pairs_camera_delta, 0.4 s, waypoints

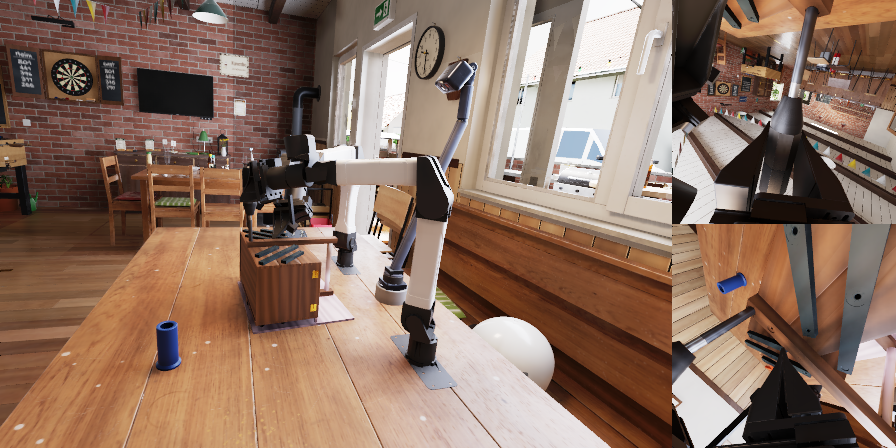R -171 30 978, -9 88 -46, 28 47 84, 0. L -233 -67 930, -89 4 44, -43 20 -88, 34. Camera 483, 7 -97 -24

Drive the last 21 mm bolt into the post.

R: position x=+0 y=+0 z=+0 rotation rx=-0.4 ry=+0.4 rz=-0.6 | L: position x=+3 y=-21 z=-6 rotation rx=+1.5 ry=-0.7 rz=+3.3 grip=-11
